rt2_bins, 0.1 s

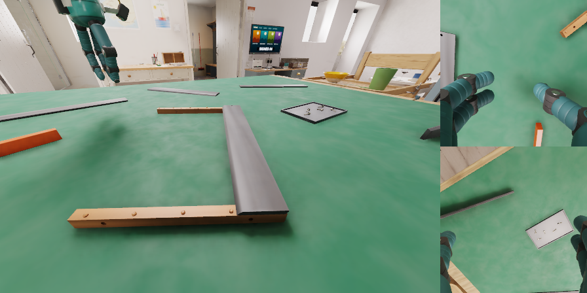R 432 -382 263, 0 0 -100, 0 100 0, 126, tips 0 -75 146, 12 74 147, -12 74 147. L 566 256 95, 1 0 -100, -67 -75 -1, 43, tips 0 31 145, 12 -29 147, -12 -30 147. Base. Camera 181 -1 138, 84 -1 -54, -1 -100 0

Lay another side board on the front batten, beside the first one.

0 128 128 128 128 128 128 0 128 128 128 128 128 128 128 128 128 132 145 128 129 127 124 166 128 128 128 128 128 128 128 128 128 128 128 128
